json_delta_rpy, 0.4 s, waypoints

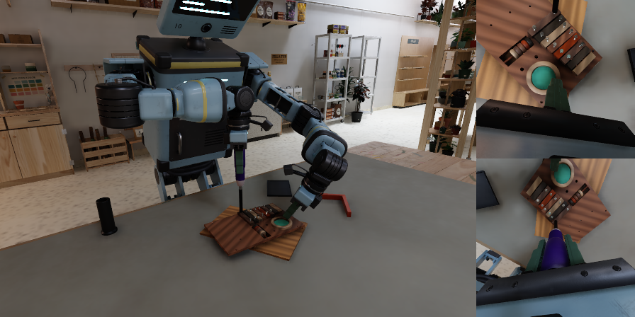R 378 -23 190, 0 0 -100, 81 -59 0, 34. L 490 75 44, -46 -27 -85, -50 86 0, 0. Base. Camera 1022 -445 472, -80 51 -31, 55 83 -3

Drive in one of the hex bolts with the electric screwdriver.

{"right": {"position": {"x": 1.2, "y": -0.5, "z": 6.9}, "grip": 0.18}, "left": {"position": {"x": -0.9, "y": 1.0, "z": -8.0}, "rotation": {"roll": 0.4, "pitch": -0.2, "yaw": 0.1}}, "base": {"forward": -0.1, "left": -0.1, "turn_left": 0.0}}
